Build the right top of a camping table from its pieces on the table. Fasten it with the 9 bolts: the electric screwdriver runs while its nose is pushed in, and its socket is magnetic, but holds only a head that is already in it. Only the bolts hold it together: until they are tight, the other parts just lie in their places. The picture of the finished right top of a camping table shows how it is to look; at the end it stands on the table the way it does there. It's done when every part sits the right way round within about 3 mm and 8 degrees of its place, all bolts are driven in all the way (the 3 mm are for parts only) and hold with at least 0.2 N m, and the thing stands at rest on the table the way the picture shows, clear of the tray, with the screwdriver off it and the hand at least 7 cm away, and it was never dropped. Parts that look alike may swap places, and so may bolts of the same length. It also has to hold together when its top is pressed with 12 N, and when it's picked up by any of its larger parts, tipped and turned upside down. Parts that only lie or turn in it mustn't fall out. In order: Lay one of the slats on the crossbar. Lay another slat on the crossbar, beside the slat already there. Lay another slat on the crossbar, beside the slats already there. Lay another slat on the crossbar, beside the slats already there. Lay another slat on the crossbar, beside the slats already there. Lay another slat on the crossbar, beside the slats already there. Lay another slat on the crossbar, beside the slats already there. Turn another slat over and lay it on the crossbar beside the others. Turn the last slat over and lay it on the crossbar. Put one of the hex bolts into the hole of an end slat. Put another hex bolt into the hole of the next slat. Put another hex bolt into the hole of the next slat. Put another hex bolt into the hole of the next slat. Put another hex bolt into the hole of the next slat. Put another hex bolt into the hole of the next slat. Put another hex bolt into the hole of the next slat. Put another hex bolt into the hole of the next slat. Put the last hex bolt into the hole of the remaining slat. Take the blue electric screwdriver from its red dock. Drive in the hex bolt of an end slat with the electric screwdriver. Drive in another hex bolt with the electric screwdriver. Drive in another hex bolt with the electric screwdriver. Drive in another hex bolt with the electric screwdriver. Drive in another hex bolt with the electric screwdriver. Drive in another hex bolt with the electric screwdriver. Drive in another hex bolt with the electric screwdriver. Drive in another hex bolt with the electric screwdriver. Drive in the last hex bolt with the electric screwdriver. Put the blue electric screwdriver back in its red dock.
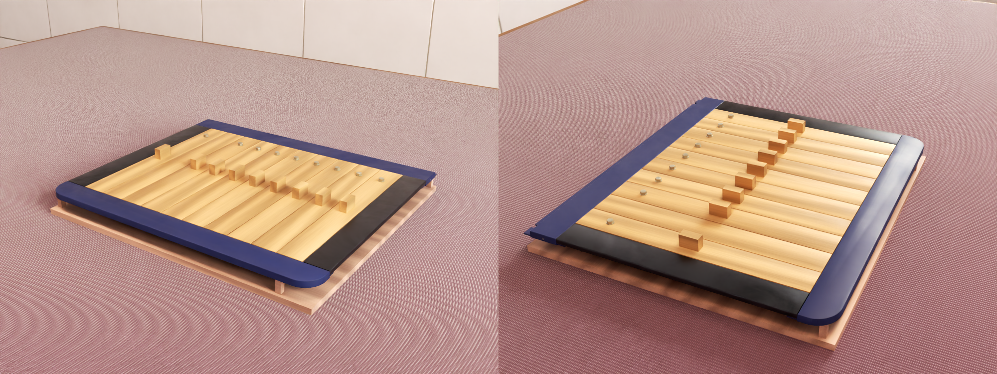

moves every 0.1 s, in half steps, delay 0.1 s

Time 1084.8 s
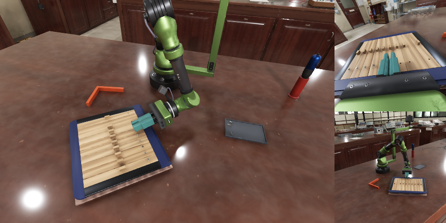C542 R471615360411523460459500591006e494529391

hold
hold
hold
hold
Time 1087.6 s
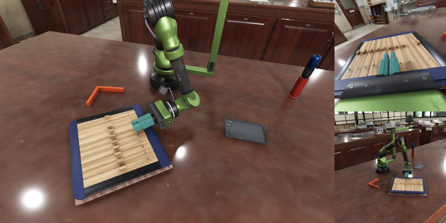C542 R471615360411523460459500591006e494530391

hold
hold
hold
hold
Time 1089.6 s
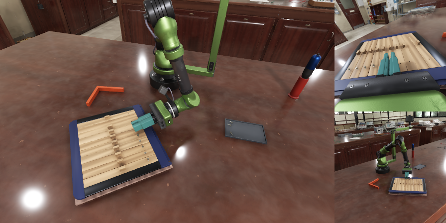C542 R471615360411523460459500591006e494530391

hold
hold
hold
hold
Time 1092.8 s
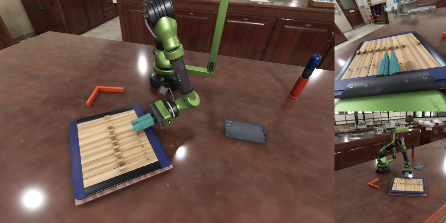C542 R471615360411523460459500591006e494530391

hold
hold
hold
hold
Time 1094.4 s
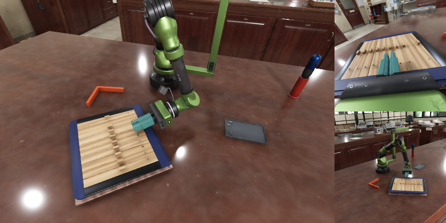C542 R471615360411523460459500591006e494530391

hold
hold
hold
hold
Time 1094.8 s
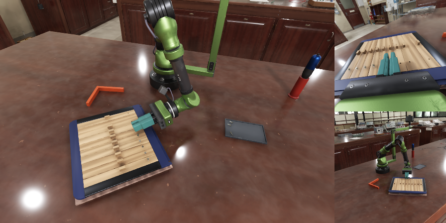C542 R471615360411523460459500591006e494530391

hold
R503500499
R503496499
R503494499499500502500
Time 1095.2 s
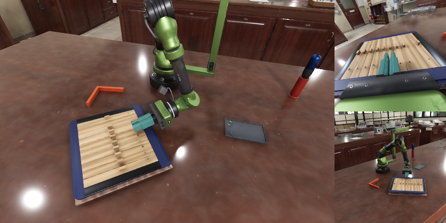C542 R472615360411523460459499591006e494530391

hold
R500500500
R498502499
R498504499
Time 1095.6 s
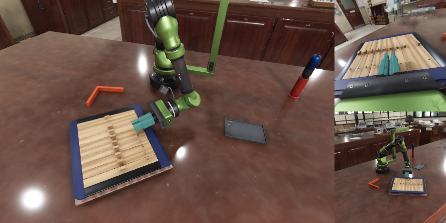C542 R472614360411522460459499591006e495529391

hold
R500504500
R502504501
R502504501
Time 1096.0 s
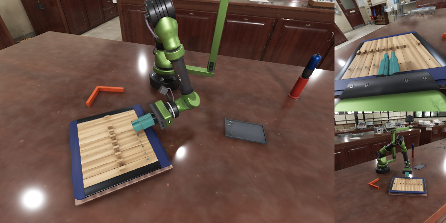C542 R472615360411522460459499591006e495530390

R500502500
hold
hold
hold
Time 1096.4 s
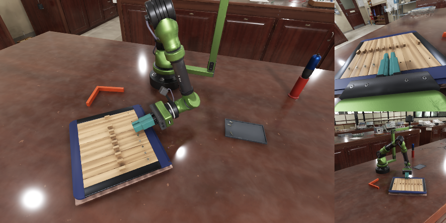C542 R472615360411522460459499591006e495530390

hold
hold
hold
hold
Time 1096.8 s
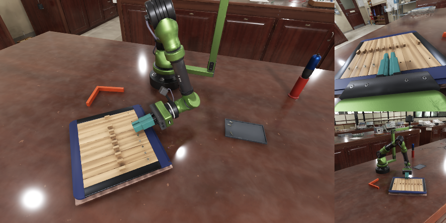C542 R472615360411522460459499591006e495530390

hold
hold
hold
hold
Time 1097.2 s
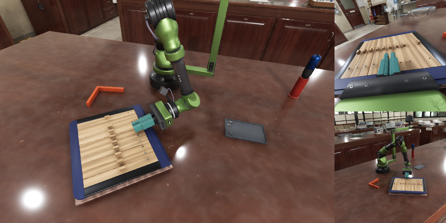C542 R472615360411522460459499591006e495530390

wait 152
R500500500500500500514
R500500500500500500505
hold
hold
hold
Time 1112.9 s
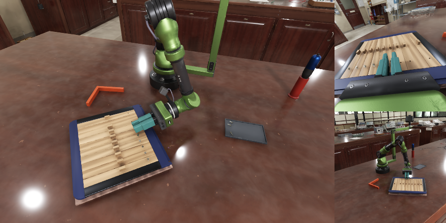C542 R472615360411522460459499591018e495530390

R500496500
R503492499
R501478498
R500460500
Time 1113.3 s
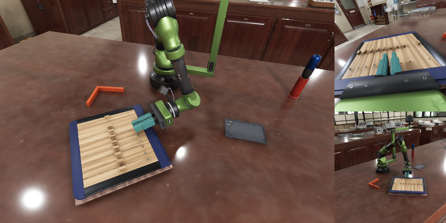C542 R472614360411522460459499591011e495530391

R511440506502506494500e489448543
R526428516506514489500
R553440530508528479500
R578468544507542469500
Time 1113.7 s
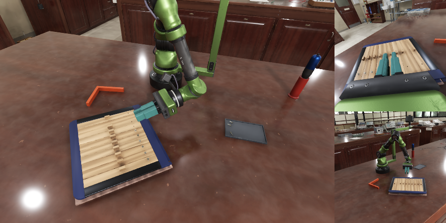C542 R476601362410528467465499594011e494519399

R597494550506550460500e501496503
R606506548505554457500
R609512544501556458500
R611512541494556457500e492524476
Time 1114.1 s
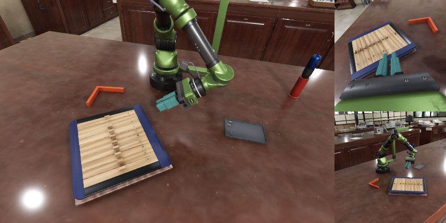C542 R496599372416554500501500600011e494516402

R613512529490556458500
R617510513485556458500
R617510496480556461500e488540468
R613510482475556463500
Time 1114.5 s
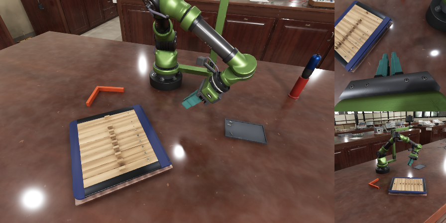C542 R520601376441578523540503592011e493521397

R612508469472558466500e495542468
R612506462471558470500
R609512459467556473500e510538474
R605520458464556476500
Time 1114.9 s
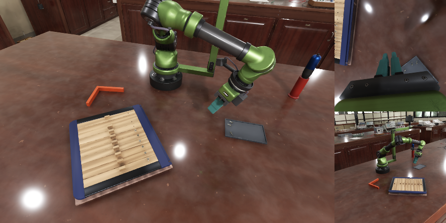C542 R544602370471593523573506568011e493529391

R592536459466550481500
R574554466473540488500e524544475
R546560479483524494500
R521554491492510497500
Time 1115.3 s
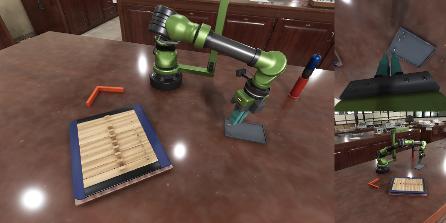C542 R561610362487599509591509539011e498537386

R503536497
R500516500
hold
hold
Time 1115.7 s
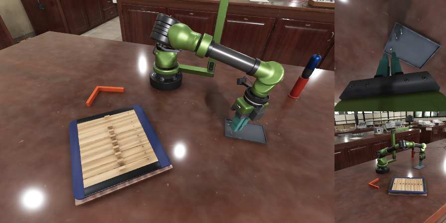C542 R563616362488599507592509537011e499541384

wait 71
R498506506
R495516513
R494524521500498500500
R493528525
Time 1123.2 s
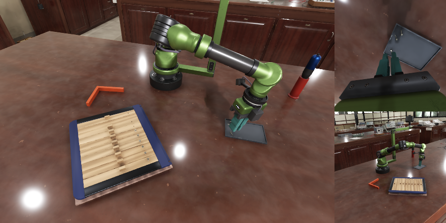C542 R562618363488599507592509537011e498542384

R492526521500498500500
R496524511
R499520504e496516494
R499514502
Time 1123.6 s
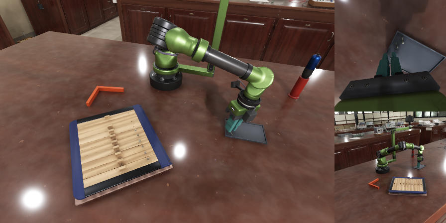C542 R561623367487599507592509538011e497543383

R500508500
hold
hold
R500500500500500500489
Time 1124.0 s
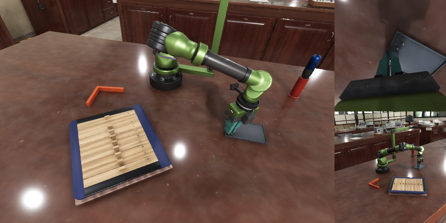C542 R561625367487599507592509539011e496545382

hold
hold
hold
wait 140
R500484500
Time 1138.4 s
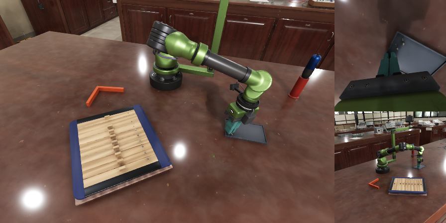C542 R561625367487599507592509539006e496545382

R498462499
R489438500504494501500
R476422502508488503500e484458522
R447424504518476509500
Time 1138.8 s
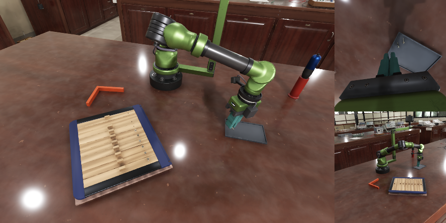C542 R559616367487599508591509541006e496541384

R419438506529462515500
R397456507535452521500e485462524
R387472507535448526500
R383482506534446530500
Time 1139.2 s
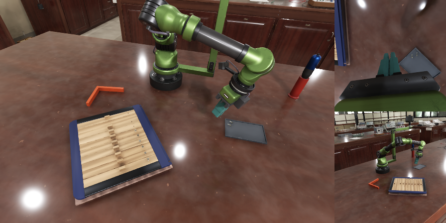C542 R542604369472593522574507567006e491532390

R383488504533446533500e509468522
R382490501527446538500
R381492499523446541500
R382492497518446543500e511470523
